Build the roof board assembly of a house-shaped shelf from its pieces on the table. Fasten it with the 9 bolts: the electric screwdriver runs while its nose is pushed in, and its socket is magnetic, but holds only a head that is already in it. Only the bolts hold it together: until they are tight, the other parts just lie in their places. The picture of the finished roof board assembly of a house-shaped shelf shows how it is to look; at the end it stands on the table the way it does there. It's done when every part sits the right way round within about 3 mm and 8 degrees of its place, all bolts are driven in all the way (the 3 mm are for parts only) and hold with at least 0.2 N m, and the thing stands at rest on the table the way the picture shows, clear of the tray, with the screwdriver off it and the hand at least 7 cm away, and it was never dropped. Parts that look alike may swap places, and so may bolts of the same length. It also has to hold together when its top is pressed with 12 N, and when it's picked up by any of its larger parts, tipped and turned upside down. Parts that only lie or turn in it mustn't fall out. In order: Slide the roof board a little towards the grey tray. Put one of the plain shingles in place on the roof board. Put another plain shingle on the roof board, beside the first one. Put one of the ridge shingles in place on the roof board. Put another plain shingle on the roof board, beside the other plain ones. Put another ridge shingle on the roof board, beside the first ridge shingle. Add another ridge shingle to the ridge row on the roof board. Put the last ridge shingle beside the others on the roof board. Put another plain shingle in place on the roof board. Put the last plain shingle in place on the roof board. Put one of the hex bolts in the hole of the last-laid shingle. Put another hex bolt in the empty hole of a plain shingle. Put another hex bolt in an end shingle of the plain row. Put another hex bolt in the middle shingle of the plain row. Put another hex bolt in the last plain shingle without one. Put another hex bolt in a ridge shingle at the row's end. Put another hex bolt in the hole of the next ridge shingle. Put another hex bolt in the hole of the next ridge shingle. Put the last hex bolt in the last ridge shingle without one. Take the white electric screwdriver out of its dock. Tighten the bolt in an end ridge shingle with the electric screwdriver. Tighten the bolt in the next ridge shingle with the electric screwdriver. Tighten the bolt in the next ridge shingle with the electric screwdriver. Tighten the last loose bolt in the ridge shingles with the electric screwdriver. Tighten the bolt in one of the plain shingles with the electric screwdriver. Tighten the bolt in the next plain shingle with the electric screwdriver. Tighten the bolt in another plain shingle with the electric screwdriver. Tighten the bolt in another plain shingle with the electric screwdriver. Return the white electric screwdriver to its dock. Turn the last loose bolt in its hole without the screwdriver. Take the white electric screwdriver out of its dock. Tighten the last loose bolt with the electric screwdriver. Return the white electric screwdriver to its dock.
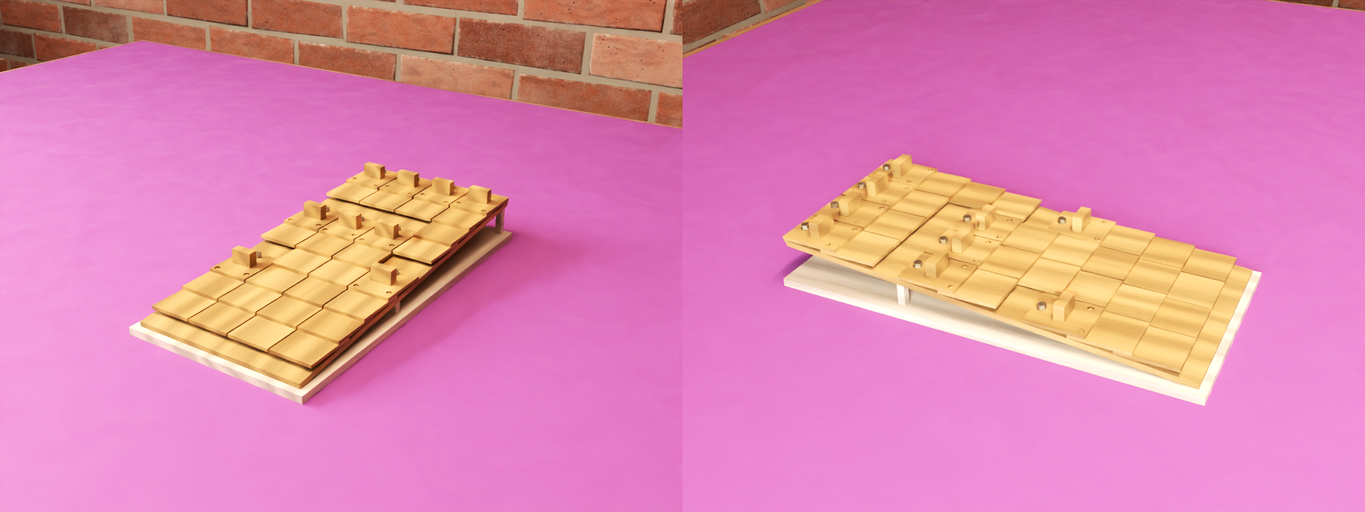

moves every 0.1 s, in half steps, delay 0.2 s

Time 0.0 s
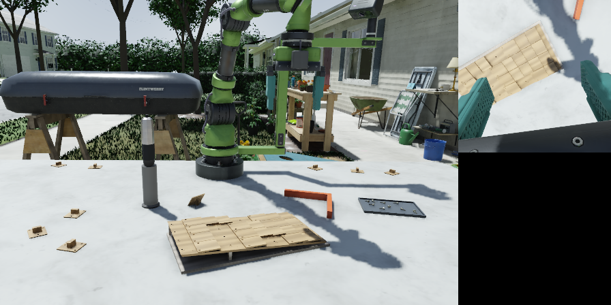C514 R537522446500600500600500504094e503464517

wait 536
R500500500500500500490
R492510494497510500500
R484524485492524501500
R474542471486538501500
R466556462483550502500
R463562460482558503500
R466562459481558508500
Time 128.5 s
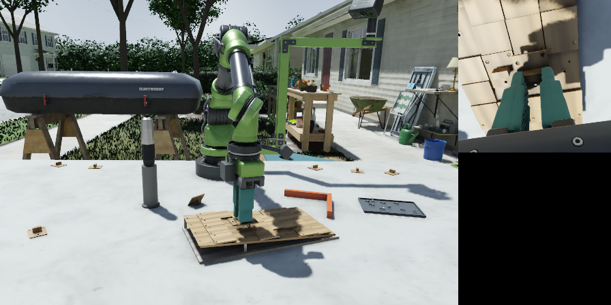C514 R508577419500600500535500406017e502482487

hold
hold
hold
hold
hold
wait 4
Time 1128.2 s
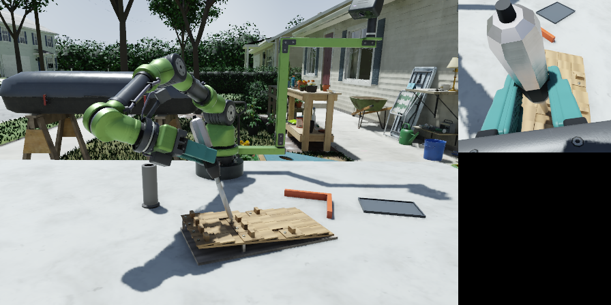C514 R491547431582539542554471421030e461502480

R500490500
R500488500
R503488500
R508486499
R511488499501500498500
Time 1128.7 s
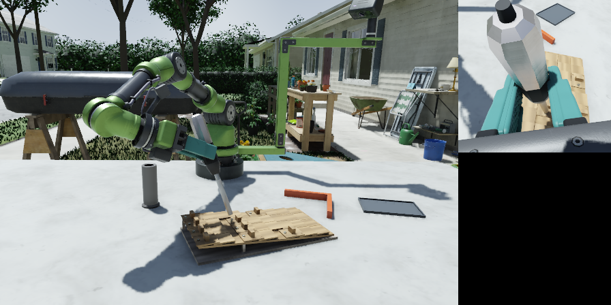C514 R491545432582539542554471421030e461501480

R509492502
hold
hold
hold
hold
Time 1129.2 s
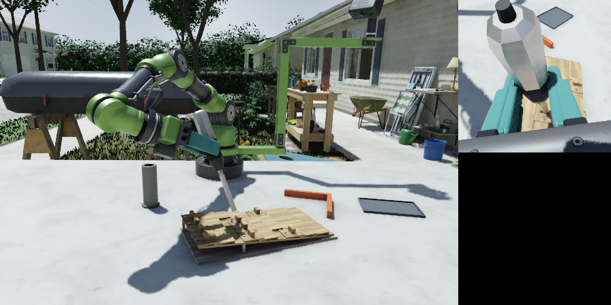C514 R493543432582539542554471421030e462499481

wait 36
R506494499502502504500
R512488494504502508500
R520478491505502517500
R529470490507502523500
R534464489508504525500
R533462488510504526500
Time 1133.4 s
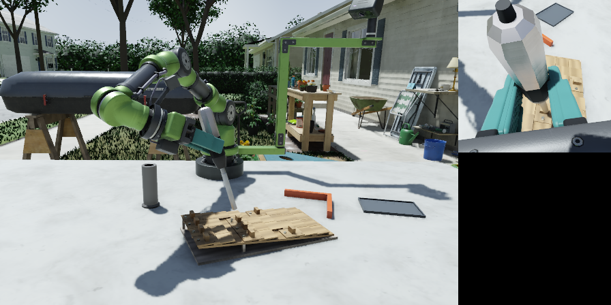C514 R495541431580543542554477419030e465497481

R532460490510502526500
R530456491508500525500
R510460500506504515500
R481472513503512505500
R456476529500518500500e481448546
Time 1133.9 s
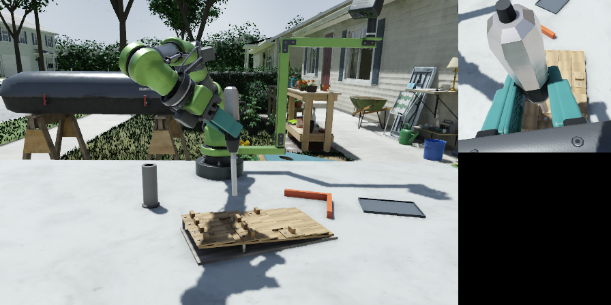C514 R504530428568559544556498417030e474493480

R439472540500524500500
R431470547500528500500
R430470551500528500500
R430472551500530500500
R428472550503530500500
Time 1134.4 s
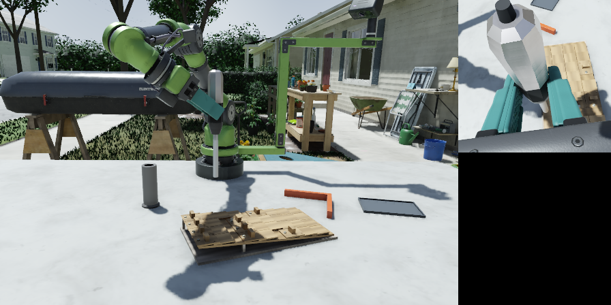C514 R492523436574560532540499408030e471480492

R425474550503530500500
R427478551500530500500
R426482553500530500500
R420484556500530500500
R418490557500530500500
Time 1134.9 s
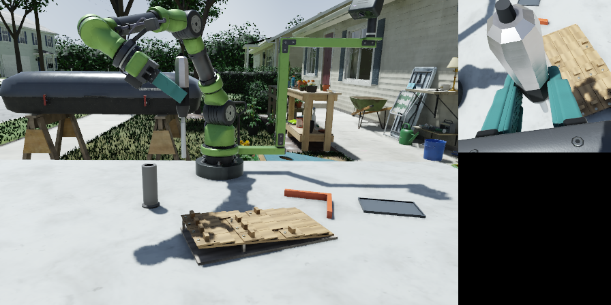C514 R473516450579560509512500401030e469469509

R424498552500530500500
R440514542501526498500
R458532530501518498500
R475538518500510500500
R489534507
